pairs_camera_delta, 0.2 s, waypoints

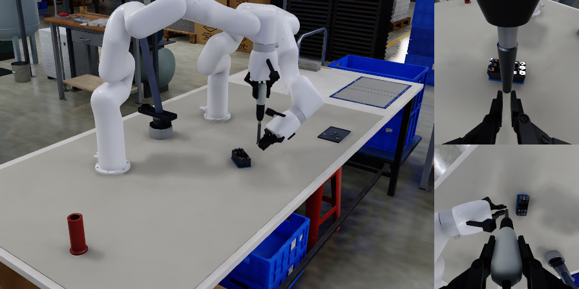R 160 -192 1673, -2 91 42, -94 13 -31, 36. L 181 -7 1769, -76 64 -9, -42 -39 82, 13. Camera 788, 2 -91 -41

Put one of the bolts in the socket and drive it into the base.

R: position x=-8 y=-1 z=-13 rotation rx=+0.0 ry=+0.1 rz=+0.0 grip=-36 | L: position x=+0 y=+0 z=+0
